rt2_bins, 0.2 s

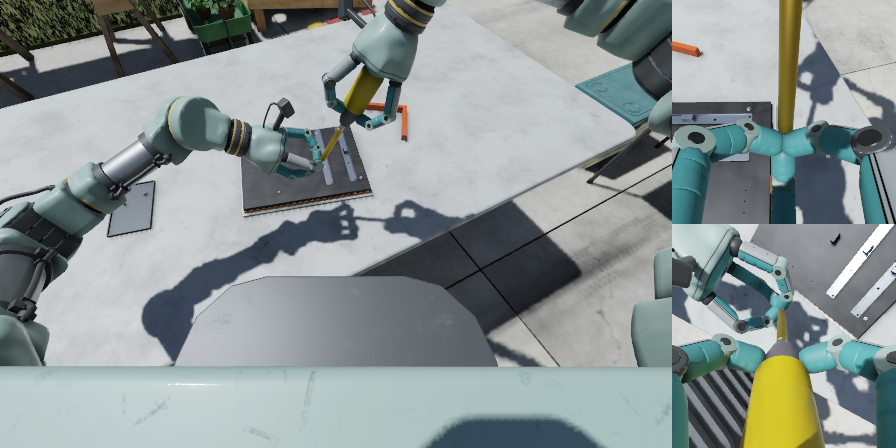R 510 -23 1026, -7 42 -90, 26 -87 -43, 28, tips 0 -23 131, 18 10 132, -19 10 132. L 502 32 913, 14 -83 -54, -80 -41 44, 0, tips 0 7 133, 7 -4 133, -6 -4 133. Base. Head 0 59. Camera 95 1 1353, 52 0 -86, 0 -100 0

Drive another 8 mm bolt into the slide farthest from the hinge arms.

0 128 128 127 128 101 182 232 128 128 128 128 128 128 128 128 128 128 128 128 128 128 128 255 128 128 128 128 128 128 128 128 128 128 128 128 128 128
